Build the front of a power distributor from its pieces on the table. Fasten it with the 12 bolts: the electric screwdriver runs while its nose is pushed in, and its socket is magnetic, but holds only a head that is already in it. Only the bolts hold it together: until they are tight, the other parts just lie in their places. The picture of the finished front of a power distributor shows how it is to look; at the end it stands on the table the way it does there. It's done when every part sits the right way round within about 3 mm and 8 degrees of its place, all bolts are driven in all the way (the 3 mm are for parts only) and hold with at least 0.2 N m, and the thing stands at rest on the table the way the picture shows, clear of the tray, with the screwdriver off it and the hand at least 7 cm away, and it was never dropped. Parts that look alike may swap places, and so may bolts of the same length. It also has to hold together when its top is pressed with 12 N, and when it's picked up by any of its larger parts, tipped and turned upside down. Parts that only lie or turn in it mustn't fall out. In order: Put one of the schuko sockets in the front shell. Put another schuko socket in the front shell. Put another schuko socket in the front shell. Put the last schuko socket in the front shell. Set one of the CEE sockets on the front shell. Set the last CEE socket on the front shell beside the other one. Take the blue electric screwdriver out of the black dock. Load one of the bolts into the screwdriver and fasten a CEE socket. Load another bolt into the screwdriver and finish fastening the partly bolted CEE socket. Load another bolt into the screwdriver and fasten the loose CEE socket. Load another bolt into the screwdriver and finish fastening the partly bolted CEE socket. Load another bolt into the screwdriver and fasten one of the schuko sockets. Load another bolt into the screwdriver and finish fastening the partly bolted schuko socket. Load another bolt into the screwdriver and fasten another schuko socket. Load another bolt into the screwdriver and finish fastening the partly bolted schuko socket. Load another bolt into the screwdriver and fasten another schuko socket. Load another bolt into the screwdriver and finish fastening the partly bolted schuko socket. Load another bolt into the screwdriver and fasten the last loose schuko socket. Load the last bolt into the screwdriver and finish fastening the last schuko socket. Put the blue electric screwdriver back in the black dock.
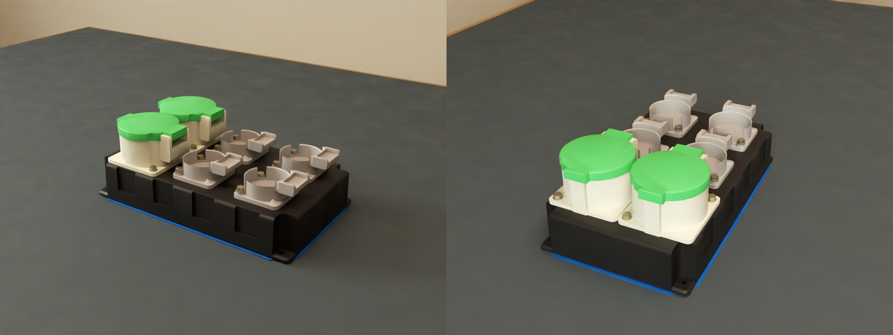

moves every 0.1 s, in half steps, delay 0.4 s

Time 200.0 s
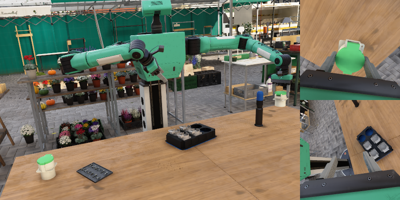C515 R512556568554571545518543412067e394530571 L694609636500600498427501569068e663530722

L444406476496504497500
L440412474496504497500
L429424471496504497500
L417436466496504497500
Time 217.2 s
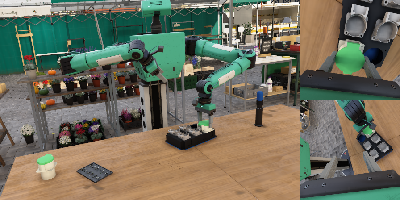C515 R511556568554571545518543412067e394531571 L565630576500600500443500582068e637549629

R470510487497500504500 L501470502
R445518475496500505500 L503456501
R423524465494500506500 L508448502
R411530460493500508500 L530442501500498500500
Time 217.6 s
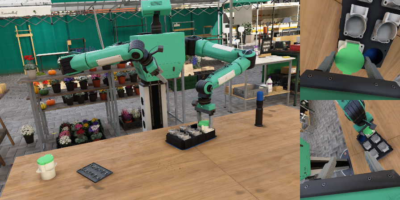C515 R511556568554571545518543412086e394531571 L564630576500600500443500582074e637549629

R410532456491500509500 L557442503500494500500
R409532455491498512500e465494531 L579446502500490500500e542464543
R410532456489498513500 L591452502500488500500
R410532456489500513500 L592454502500488500500
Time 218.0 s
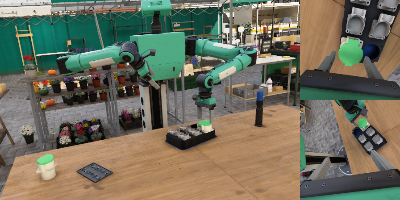C515 R498560561552574543516541410106e387532576 L566621576501600500443500582074e638545629

R409532455489500513500 L592456502500488500500
R406532454489500513500 L591454500500486500500
R406532454487498514500 L591454500500486500500e531474547
R407532456487498514500e482496521 L591454502500488500500
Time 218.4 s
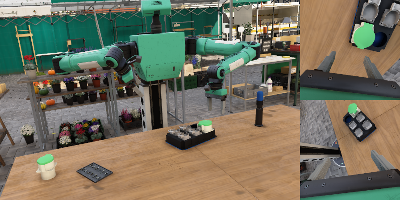C515 R479568552545581538514536408106e379532583 L582610576500600500437500578074e647538638

R407530456487500514500 L591454502500488500500e521478543
R405526457487500514500e486488517 L590454501500488500500
R406534458488500516500 L584464504500490500500e515490535
R407532456488500516500e492508511 L569466501499494498500
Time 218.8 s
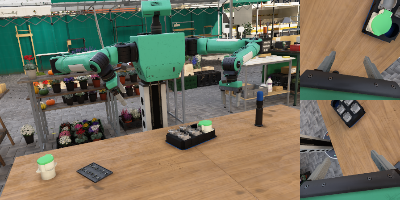C515 R459575542538587532512529405106e373533590 L601601575500600500430500571074e654533649

R406528454487498514500 L548472501499496498500
R405536457488498516500 L525490504
R406530454487500514500
R406532454487500514500
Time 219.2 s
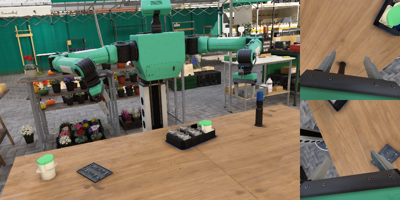C515 R440581532529593524509522403106e369531594 L619592575500600500425500566074e659530659

R406530454487500514500
R409530455487500514500
R409532455489500513500
R409530455489498513500
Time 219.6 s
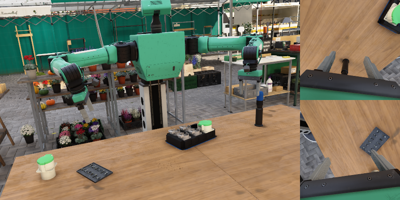C515 R420588522520597516508515401106e367532597 L624590575500600500424501565074e660528662

R409530455489498513500
R410530456491500512500e514504481
R410530456491500509500
R414532456491500509500
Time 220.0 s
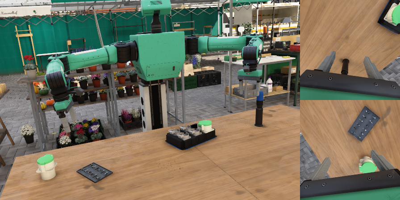C515 R400595512511599509507508401106e367533597 L624590575501600500424501565074e660528662

R423538460491500509500
R451542473
R480540488
R499524498
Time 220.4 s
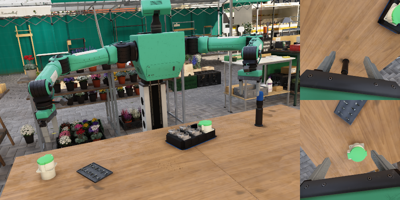C515 R381602503504600503507503400106e369534594 L623590575501600500424501565074e660528662

R504508503
R504498503498500501500
hold
hold
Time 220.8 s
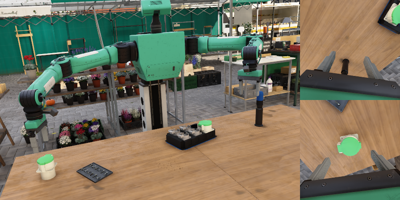C515 R372611498501600501507501400106e373537590 L623590575501600500424501565074e660528662

hold
hold
hold
hold
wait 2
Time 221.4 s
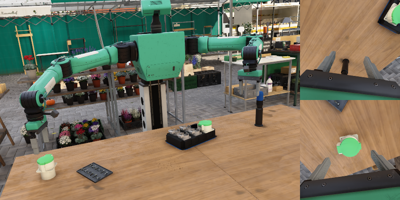C515 R372611498500600500507500400106e373538590 L623590575501600500424501565074e660528662

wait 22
R502500504
R502510504
R503526505
R504548507
R504562507498502501500
R505560504
R504552503
R501536502
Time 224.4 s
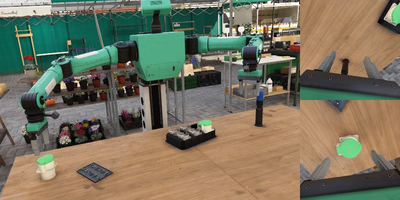C515 R372614498500600500507500400106e374539589 L623590575501600500424501565074e660528662

R500524504
R502510504
hold
hold
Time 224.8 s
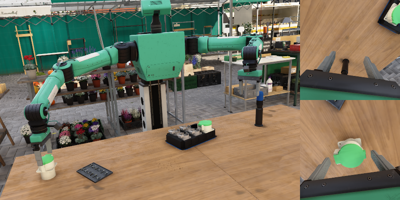C515 R373627498500600499507499400106e376543588 L623590575501600500424501565074e660528662

hold
hold
R501496502
R501496502501500502460
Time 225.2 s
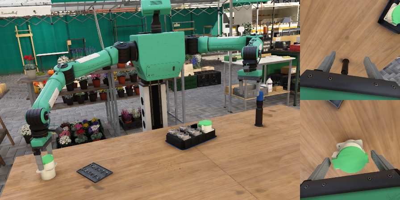C515 R373631498500600499506499400106e377545587 L623590575501600500424501565074e660528662

R501496502500500500460
R501496502500500500460
R500496504500500500460
R500496504500500500490
R500496504500500500490
R500496504500500500490
hold
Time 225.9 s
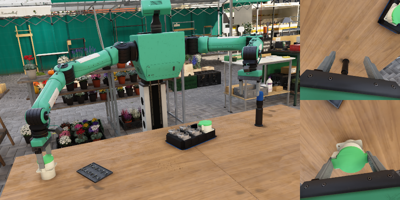C515 R373631498500600500506500400082e377545587 L623590575501600500424501565074e660528662

hold
hold
hold
hold
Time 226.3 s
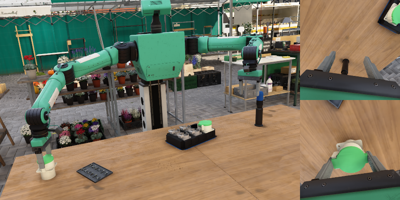C515 R373631498500600499507499400082e377545587 L623590575501600500424501565074e660528662

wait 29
R501494502
R501480502
R503462501
R504444503
R513436507498498501500
R537434521498490501500
R562436534498484501500
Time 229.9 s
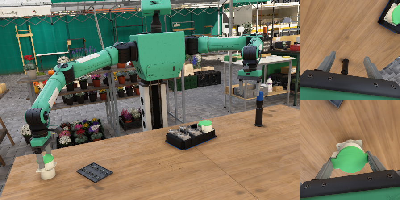C515 R373630498500600500507500400082e377544587 L623590575501600500424501565074e660528662

R579444543499478503500
R590450546501476502500
R592456547501474502500e485480515
R592458547499474503500 Le497494495
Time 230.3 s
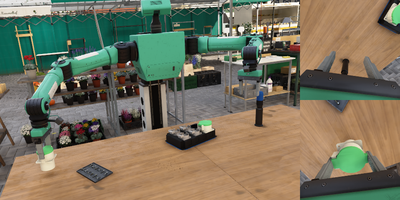C515 R376618500499600499509499400082e372539591 L623590575501600500424501565074e660528662

R593460549499472503500e495490507
R596464550499470503500
R595476552501468502500
R599474550499468503500
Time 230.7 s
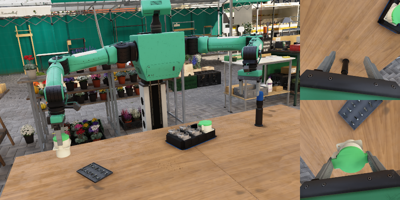C515 R393609509497600498526499403082e367534597 L623590575501600500424501565074e660529662

R600484552499468503500
R598490553500466504500
R598494553500464504500
R599494550500464504500e527504462
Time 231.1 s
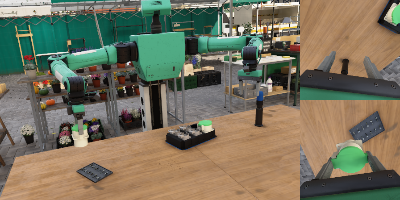C515 R412602518496600497545499411082e366533599 L623590575501600500424501565074e660528662

R597496551502464504500 Le497496495
R599494550502464504500e540506453
R600496552500464504500 Le497490495
R596500554501464506500
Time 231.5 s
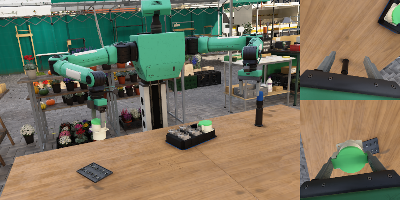C515 R432600529493600495566500425082e368534595 L623590575501600500424501565074e660528662

R596494550501464506500
R597498551503462505500
R597496551503462505500
R594496551501464506500
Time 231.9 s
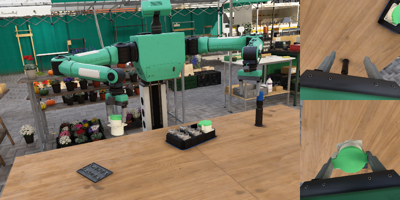C515 R452600539491599494583504444082e376535587 L624590576501600500424501565074e660528662

R594496551501464506500
R595498552503464505500
R597498551503464505500
R597498551503466505500
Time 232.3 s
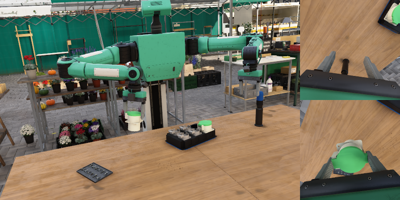C515 R473600549489599492595508468082e389537575 L624590575501600500424501565074e660527662

R597498551503466505500
R595498552503466505500e616502466
R594498551503468505500
R593500549501470506500
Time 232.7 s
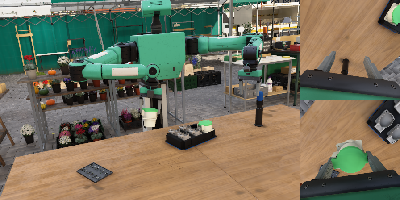C515 R493600560487599491599513494082e407540564 L624590575501600500424501565074e660527662

R594504551503470505500
R594506551503470505500
R593508552503472505500
R592512550503474505500
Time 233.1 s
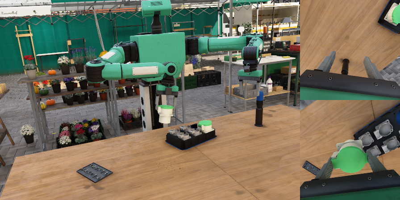C515 R513601570485598489597517518082e431541557 L624590575501600500424501565074e660527662

R592514550503476505500
R590516551503478505500
R582522546502480504500
R567532538501484502500
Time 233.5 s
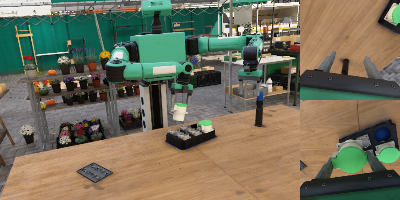C515 R533602580482598488590521538082e455542556 L624590576500600500424501565074e660527662

R537538521
R509536509
R496520500
hold
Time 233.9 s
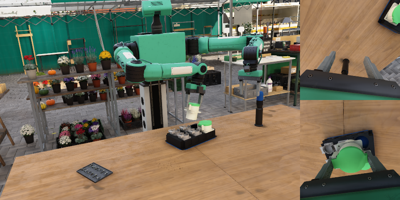C515 R552607590480597487581524553082e478545560 L624590576500600500424501565074e660527662

hold
hold
hold
hold
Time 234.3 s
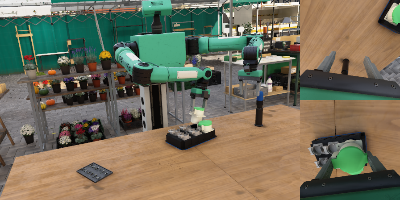C515 R557614593480597486579524556082e483549563 L624590575500600500424501565074e660527661

hold
hold
hold
hold
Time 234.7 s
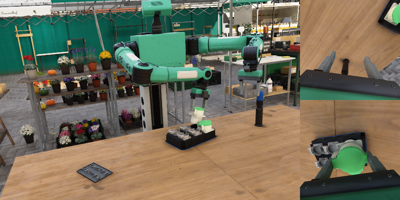C515 R557614593480597486580524556082e483549563 L624590576500600500424501565074e660527662

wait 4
R498498501
R498502501
R498508501
R497510499
R497508499500498500500
R497508499
R498508501500500500500
R498508501
